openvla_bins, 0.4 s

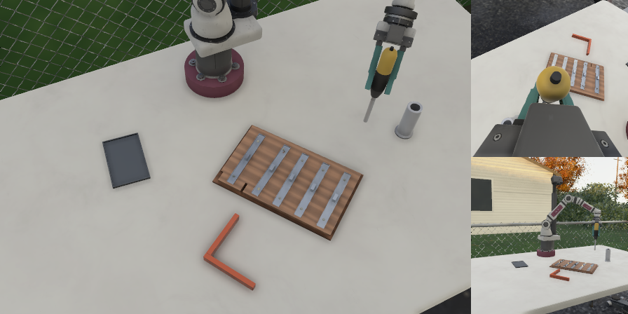R 322 -158 1121, -23 95 22, -95 -27 16, 32. Camera 1071, 0 -56 -83

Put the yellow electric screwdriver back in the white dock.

191 107 128 135 123 116 0
